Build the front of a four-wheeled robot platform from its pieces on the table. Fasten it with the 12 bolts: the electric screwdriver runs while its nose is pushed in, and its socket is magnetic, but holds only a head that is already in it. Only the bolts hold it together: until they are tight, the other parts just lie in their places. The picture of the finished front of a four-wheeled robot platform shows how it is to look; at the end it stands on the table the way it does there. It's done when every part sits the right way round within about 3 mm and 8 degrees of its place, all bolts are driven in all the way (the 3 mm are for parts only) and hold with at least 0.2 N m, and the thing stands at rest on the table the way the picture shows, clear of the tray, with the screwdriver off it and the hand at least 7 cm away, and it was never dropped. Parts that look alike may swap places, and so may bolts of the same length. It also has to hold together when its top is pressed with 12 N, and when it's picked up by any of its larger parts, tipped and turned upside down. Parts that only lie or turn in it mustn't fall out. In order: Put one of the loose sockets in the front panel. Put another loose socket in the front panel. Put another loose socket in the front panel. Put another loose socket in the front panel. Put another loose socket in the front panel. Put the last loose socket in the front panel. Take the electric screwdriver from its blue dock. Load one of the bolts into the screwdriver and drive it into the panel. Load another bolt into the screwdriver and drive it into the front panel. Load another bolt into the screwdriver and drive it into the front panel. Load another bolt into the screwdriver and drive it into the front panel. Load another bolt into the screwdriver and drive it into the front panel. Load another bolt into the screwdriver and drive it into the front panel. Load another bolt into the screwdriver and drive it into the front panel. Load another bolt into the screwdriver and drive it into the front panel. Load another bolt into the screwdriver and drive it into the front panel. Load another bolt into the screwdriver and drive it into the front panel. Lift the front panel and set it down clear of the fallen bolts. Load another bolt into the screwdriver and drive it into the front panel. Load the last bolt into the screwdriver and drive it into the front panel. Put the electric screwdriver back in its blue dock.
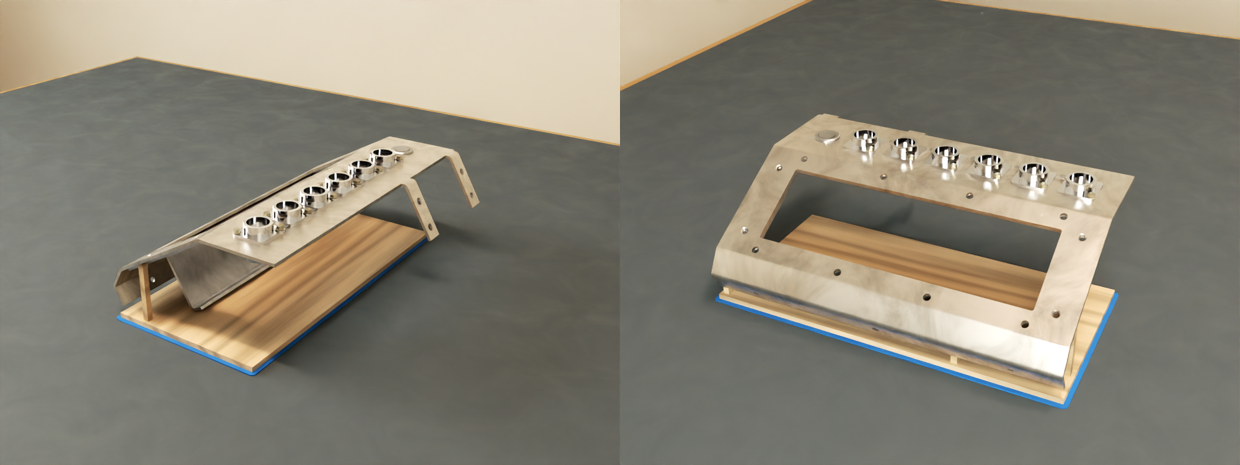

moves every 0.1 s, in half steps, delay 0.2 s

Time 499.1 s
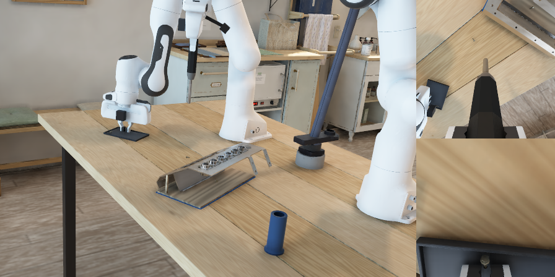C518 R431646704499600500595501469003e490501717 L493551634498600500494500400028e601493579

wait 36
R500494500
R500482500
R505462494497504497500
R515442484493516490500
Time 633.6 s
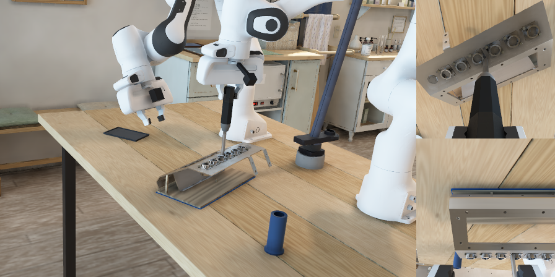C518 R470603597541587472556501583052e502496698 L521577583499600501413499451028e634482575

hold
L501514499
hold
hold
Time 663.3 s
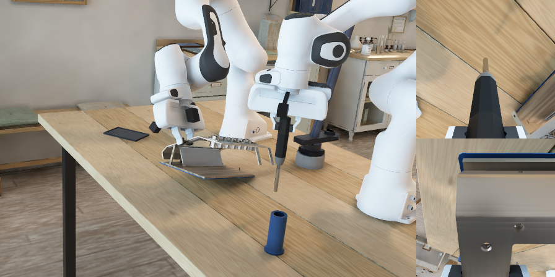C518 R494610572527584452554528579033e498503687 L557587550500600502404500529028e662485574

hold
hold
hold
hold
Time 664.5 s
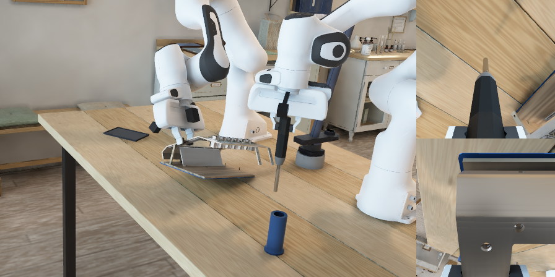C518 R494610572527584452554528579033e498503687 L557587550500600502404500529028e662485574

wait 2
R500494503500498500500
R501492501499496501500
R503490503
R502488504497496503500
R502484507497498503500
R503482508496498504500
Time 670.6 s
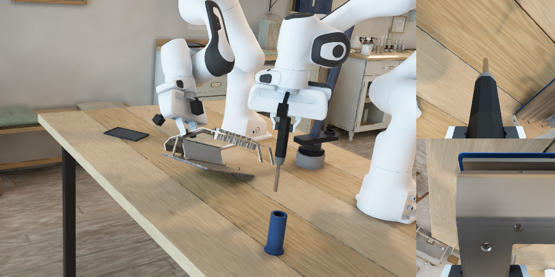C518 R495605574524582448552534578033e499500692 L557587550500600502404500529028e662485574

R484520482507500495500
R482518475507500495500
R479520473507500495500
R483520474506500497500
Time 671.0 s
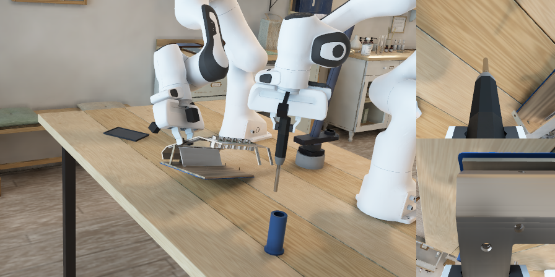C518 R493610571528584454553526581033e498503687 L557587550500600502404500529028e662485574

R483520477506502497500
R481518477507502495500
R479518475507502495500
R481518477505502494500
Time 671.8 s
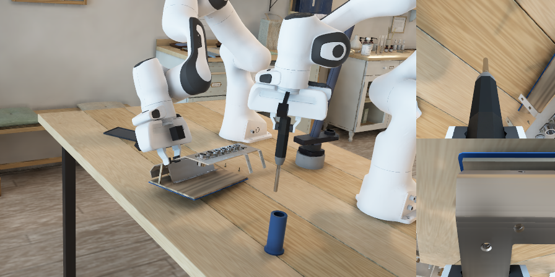C518 R486621560535587465554512584033e493515675 L557587550500600502404500529028e662485574

R494512492503502497500
R494510492503502497500
R493508493
R496506496501502499500
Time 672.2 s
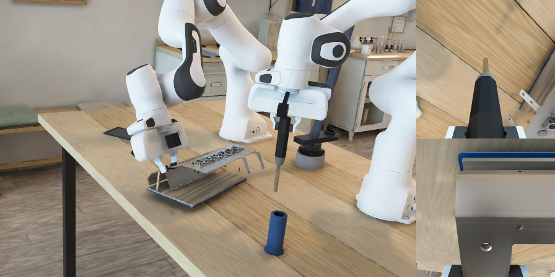C518 R485625558538587469554506584033e492521671 L557587550500600502404500529028e662485574

R497500497
hold
hold
hold
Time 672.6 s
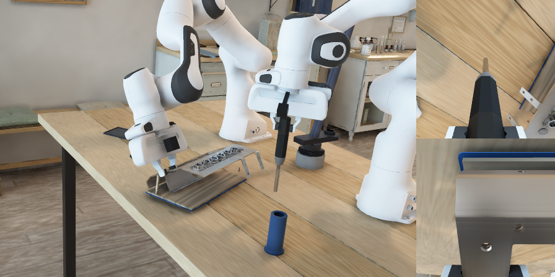C518 R484626557539587471554504584033e492523670 L557587550500600502404500529028e662485574

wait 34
R499496499500502500500
R499498499
R497500497
R496500499499502499500
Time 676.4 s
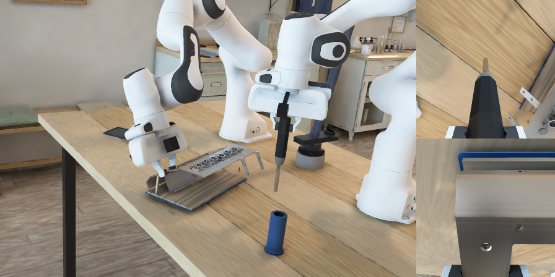C518 R484627557539587471554503584033e492523670 L557587550500600502404500529028e662485574

R496500499499502499500
R497498497500502500500
hold
R499496499
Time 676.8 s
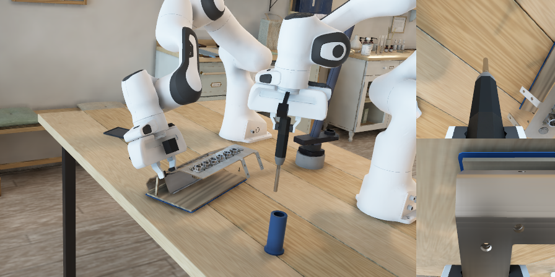C518 R484628557540587472554502584033e491524669 L557587550500600502404500529028e662485574

R499498499499502499500
R499500499
R499498499
R499498499500502500500
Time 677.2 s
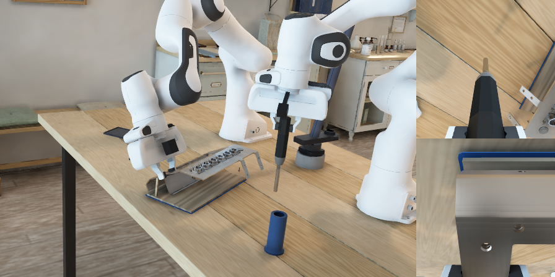C518 R484628557541587473554501584033e491525669 L557587550500600502404500529028e662485574

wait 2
R499498499
hold
R499498499
R499500499
hold
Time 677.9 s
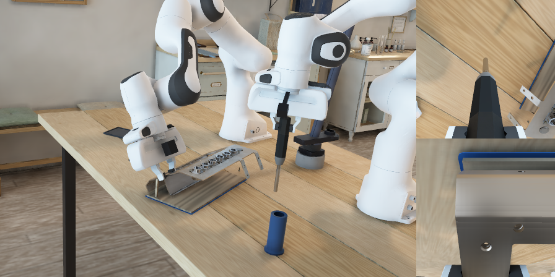C518 R484629556541587473554501584033e491526668 L557587550500600502404500529028e662485574

hold
R499500499
hold
R500502497
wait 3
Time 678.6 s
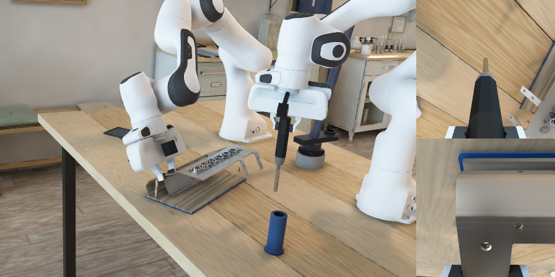C518 R483629556541587472554501584033e491526668 L557587550500600502404500529028e662485574

hold
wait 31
R503508500501502499517
hold
hold
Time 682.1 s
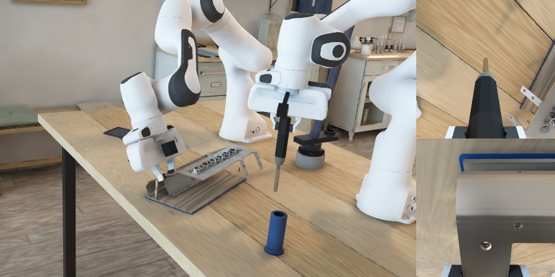C518 R483629556541587473554501584033e491526668 L557587550500600502404500529028e662485574

hold
hold
hold
R500500500
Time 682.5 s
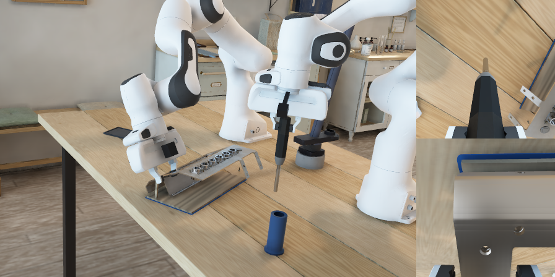C518 R484630556541587473555501584050e491526668 L557587550500600502404500529028e662485574

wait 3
L501498501
R499496501 L506498514500496500500
R496488504 L513498531500490500500
R492480506 L522496556500482500500
R489476509 L530494577500474500500
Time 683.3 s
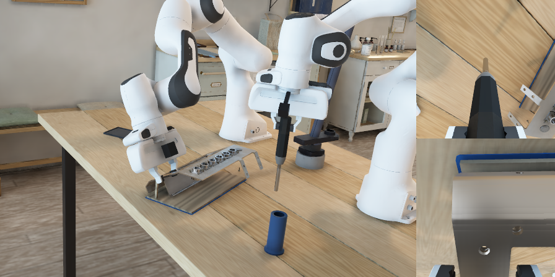C518 R484630556541587473555500584050e491526668 L558587552500600502404500526028e663485574

R486472509 L532492595500468500500
R481464512e506474514 L530490604500466500500
R474448525501500501500 L520492608501464499500
R466440542 L510492610501460499500
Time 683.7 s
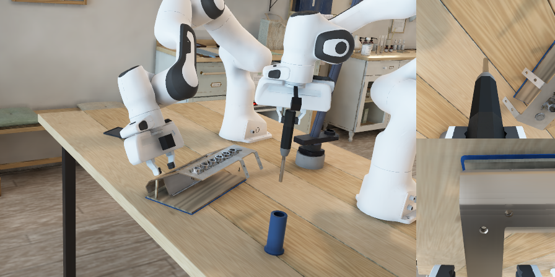C518 R481624558541587473555501584050e491523670 L564586569500600501400500506028e673489577

R459454571503500506500 L499492610501458499500
R460476594503498508460 L487488608501458501500
R463486602505496510460 L476490606503458500500
R463486602506496508460 L465490603503458500500
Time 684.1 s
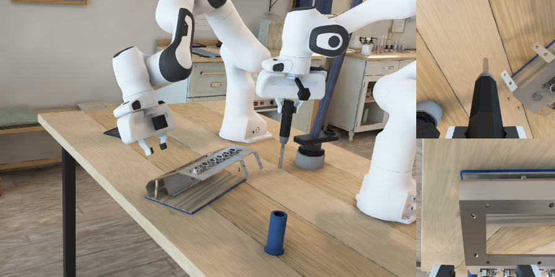C518 R474614569538589474555501584050e493514678 L565585592500600500403500475028e678492579

R465486603507496510472 L455490600503458500500
R463488605507496510500 L444490596501458501500
R465490606506496511500 L434492589501460501500
R463494608507498510500 L427492582501462501500
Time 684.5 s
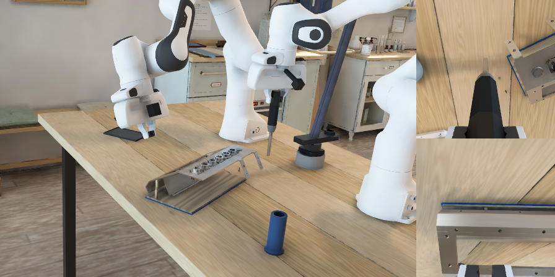C518 R466611591532592478552503585010e497503689 L557583613500600500416500446028e667488583

R462492606507498510500 L418490577501462501500
R459488606507496510500 L414494570503464500500
R460486605507496510500 L419512556504470501500
R462486603507496510500 L434534540503478503500
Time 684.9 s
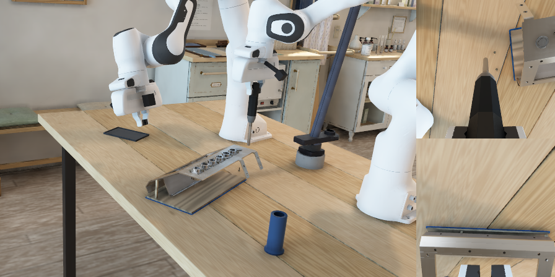C518 R458609614525595482550503586009e504494698 L542581630500600499435499424028e646484585

R463488605507496510500 L458550522501488501500
R462488606507496510500 L481554509
R460488605507498510500 L493548502
R460490605506498508500 L499538501
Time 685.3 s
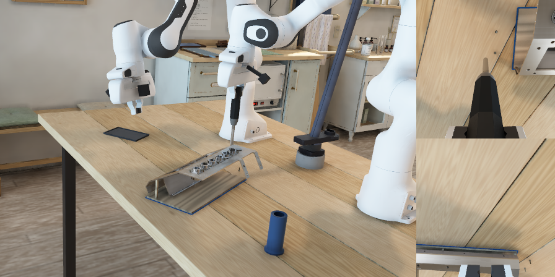C518 R450607636519597486547503588009e513489705 L531589637500600499446499416028e622485579

R460490605506496508500 L499522499501500501500
R461490608507496510500
R462488606506498511500
R463488608507498510500
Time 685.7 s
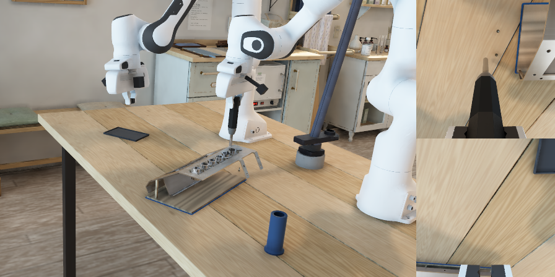C518 R441604661511599491545503589009e521485710 L530596637499600500446500416028e615486577

R463486605507496510500
R463486605507496510500
R464486601507498510500
R467488592506498508500
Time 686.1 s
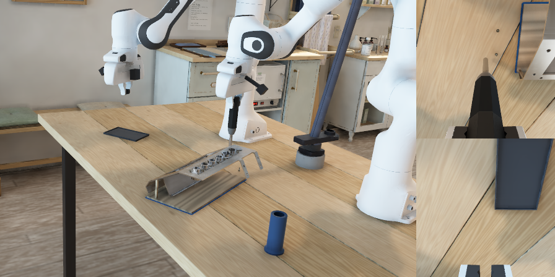C518 R434602680505600495543502590009e524484712 L530596637499600500446500416028e615486577

R475490569505498507500
R485496543504500504500
R494500519503500503500
hold
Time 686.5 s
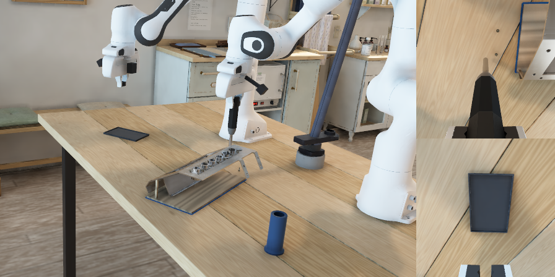C518 R428599698500600498541501591009e525484715 L530596637499600500446500416028e615486577

R500500500
hold
hold
R500500500
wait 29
R500492500 L501488501
R500480500 L501474501
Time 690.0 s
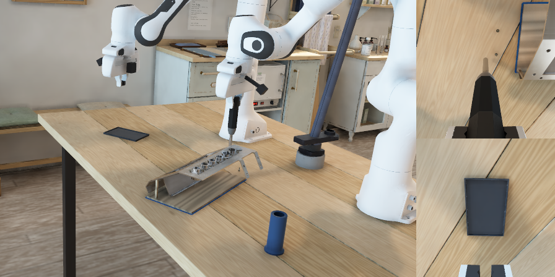C518 R427600699499600499541501591009e525484715 L530596637499600500446500416028e615486577

R500452500 L499448501
R501426499 L496424499
R512410487 L497406486
R534414469 L497400468
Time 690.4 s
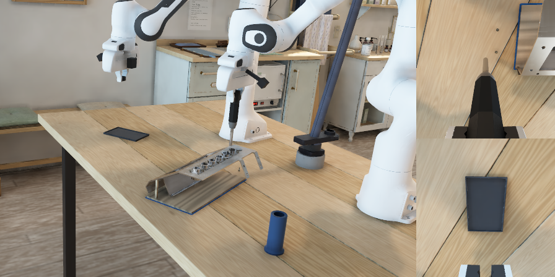C518 R427590699499600499541501591009e532483715 L530586637499600501446500416028e623485579

R557438450e583500481 L498410443
R574472438 L500424424e569500523
R581496430 L499440407
R582502426 L500448397
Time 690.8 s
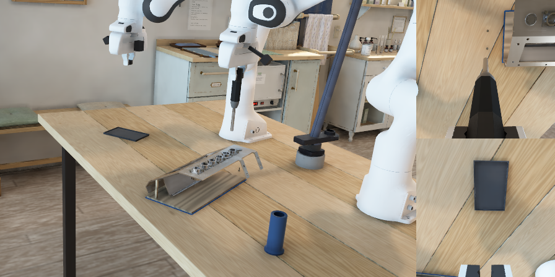C518 R438577690499600499541501591009e548482712 L530568626499600501446500416028e638483584

R583502427 L498458390
R583502430 L500466388
R585500431500502497500e565516503 L500474385
R588498431499506499500 L497478385
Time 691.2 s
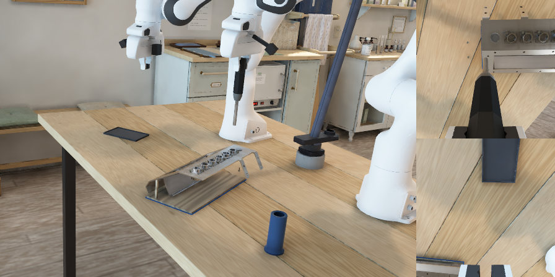C518 R454578676499600500541501591009e559484711 L530559607499600501446500416028e646484586

R566498449499506499500 L498486414
R530500476e509502522 L500496459
Re483492528
R516500488499508499504 L499498477
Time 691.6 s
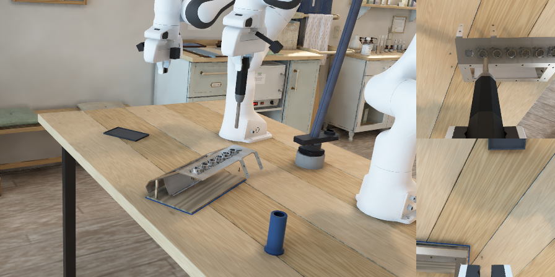C518 R469578664499600500544501590009e572488713 L530556588499600501446501416028e649484585

R551500465499524501500 L499496434
R584500447497544503500 L497498397
R601504443496562502500 L497504385
R604504446494576500500 L497512388
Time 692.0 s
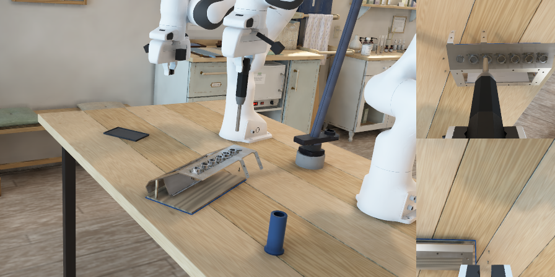C518 R476578659499600499555502583009e573488717 L530556578499600501446500416028e649484584

R601504449493582499500 L499520395500498500500
R600502451491586498500e572554523 L498522411
R598500449489588498500 L499518439
R599500452490586496500e565562524 L499510466
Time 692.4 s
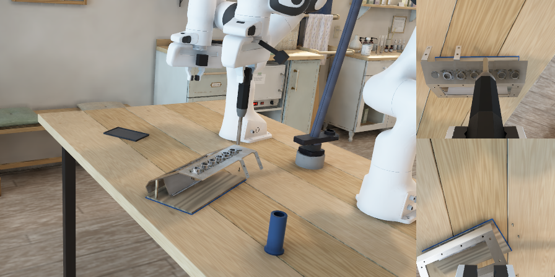C518 R498579648497600496591505540013e589497722 L529559555499600501446501416028e645483581

R597504456490586496500 L499502486
R592518459490580496500e549560523 L500500497
R579544464491570495500
R558572475491552495500e520528505
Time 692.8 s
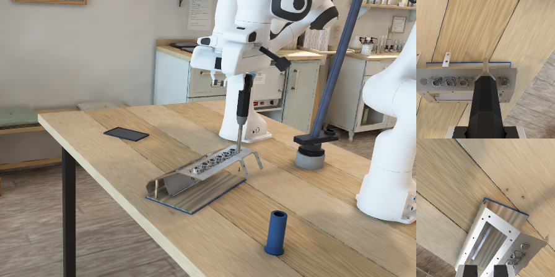C518 R519580638494599491597504476013e603510727 L529561549499600501446500416028e643482579

R533592487496526496500
R513604498497508497500e493486472
R503610500 L500498500
R499610499e485476434
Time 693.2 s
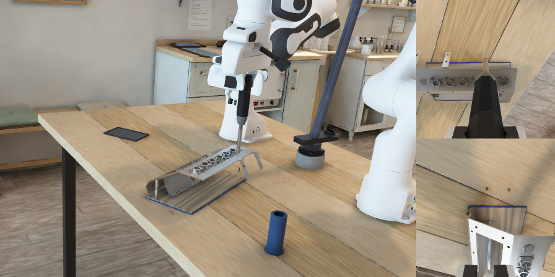C518 R529596634493599490585500447013e608517728 L529561549499600501446500416028e643483579

R500608497
R498602496e485492413
R498590496
R497578497
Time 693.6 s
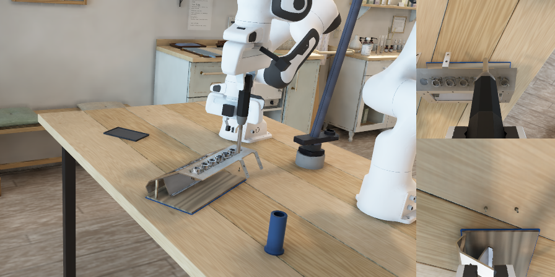C518 R529622633494599490585500447013e605512709 L529561549499600501446500416028e643483579

R500568497e495516435
R500558497
R499544499e497518459
R499528499e492506471
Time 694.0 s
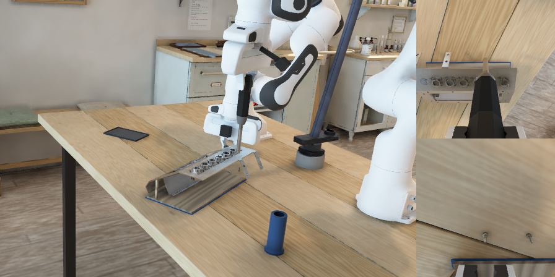C518 R529635633494599490585500447013e604515698 L529561549499600501446500416028e643483579

R499512499
hold
R500500500
hold
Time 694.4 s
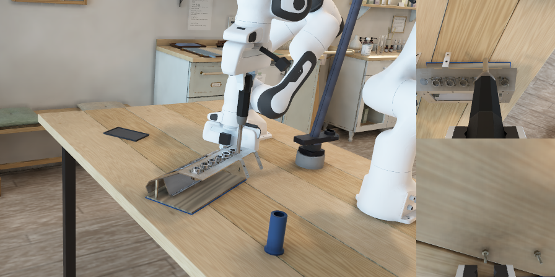C518 R529641633494599489585500447013e603517691 L529561549499600501446500416028e643483579

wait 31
R499504499
R499508499
R497514497e499508486
R497518497501500501500e494504480
R499516499e489498479
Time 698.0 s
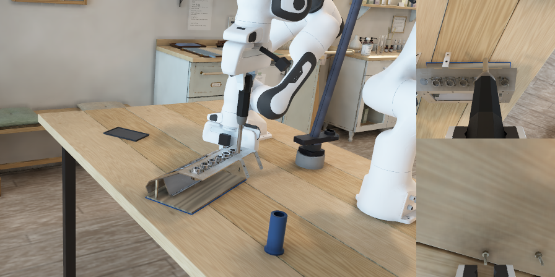C518 R529641633494599489585500447013e603518691 L529561549499600501446500416028e643483579

R500510500e487494485
R500506500
R500504500
R501504499
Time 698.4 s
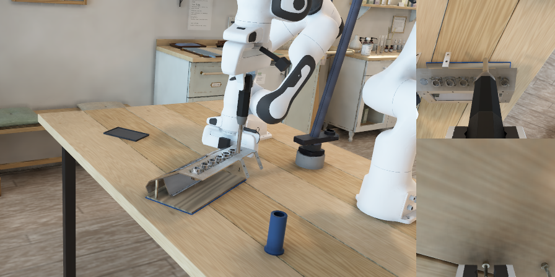C518 R528645632493599490585501447013e601518686 L529561549499600501446500416028e643483579

R501504499
hold
hold
hold
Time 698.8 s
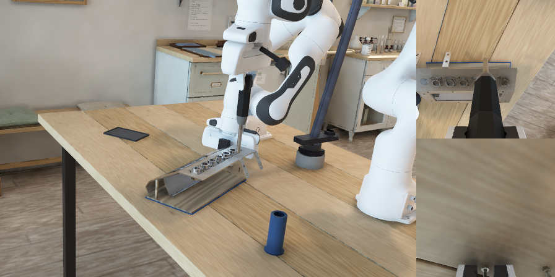C518 R529646632493599490585500447013e601518686 L529561549499600501446500416028e643483579

hold
hold
R500500500500500500497
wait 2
R500500500500500500497
hold
R500500500500500500497
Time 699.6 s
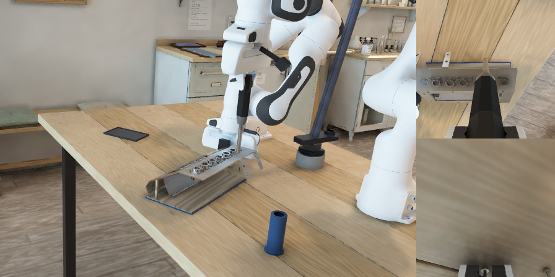C518 R529646632493599490585500447010e601518686 L529561549499600501446500416028e643483579

hold
hold
hold
hold
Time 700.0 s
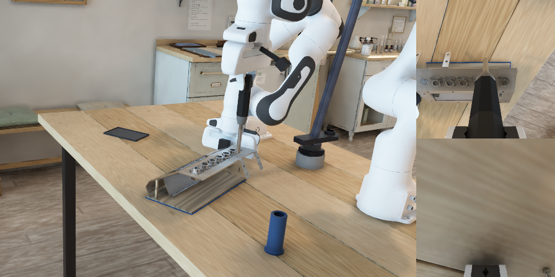C518 R529646632493599490585500447002e601518686 L529561549499600501446500416028e643483579

R500500500500500500507
hold
hold
hold
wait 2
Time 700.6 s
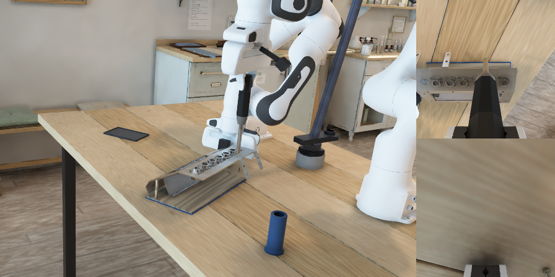C518 R529646632493599490585500447002e601518686 L529561549499600501446500416028e643483579

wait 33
R500492500
R499482501
R497466500
R499448499
R497436500
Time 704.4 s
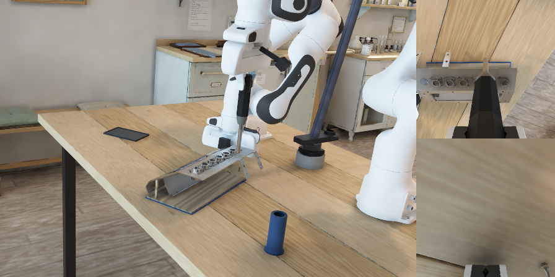C518 R528644632493599490585500447002e601517687 L529561549499600501446500416028e643483579

R494434503
R481438509504500498500
R464442516507500495500
R448448521510502493500
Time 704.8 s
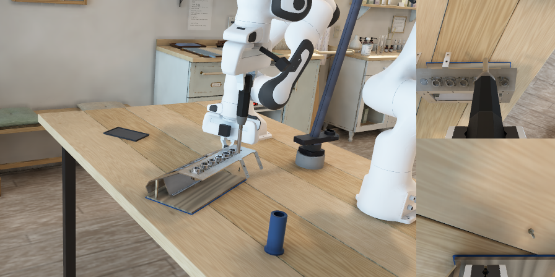C518 R528631632493599490585500447002e596507696 L529561549499600501446500416028e643483579

R443452524511502494500
R448460521510500495500
R462472514507500495500
R478486507
